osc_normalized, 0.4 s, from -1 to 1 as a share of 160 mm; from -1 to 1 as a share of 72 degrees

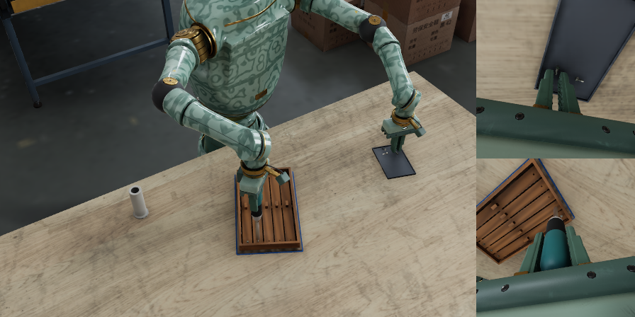R 578 -445 196, 1 0 -100, 45 -89 0, 31. L 635 155 22, -1 -2 -100, -47 -88 2, 9. Base. Camera 1344 -1165 1374, -54 47 -69, 69 72 -5

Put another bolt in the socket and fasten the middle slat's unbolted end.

[0.001, -0.002, -0.020, 0.000, 0.000, 0.000, 1.00, 0.004, 0.001, -0.037, 0.000, 0.000, 0.000, 0.83, 0.000, 0.000, 0.000]
